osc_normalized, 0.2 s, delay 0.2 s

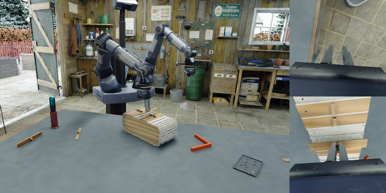R 571 -123 162, 17 4 -99, -23 97 0, 7. L 452 299 253, -1 0 -100, -85 53 0, 24. Base. Camera 1524 -758 567, -81 52 -28, 53 85 3

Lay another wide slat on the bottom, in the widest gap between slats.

[-0.001, -0.004, -0.017, 0.000, 0.000, 0.000, 1.00, 0.000, 0.000, 0.000, 0.000, 0.000, 0.000, 0.57, 0.000, 0.000, 0.000]
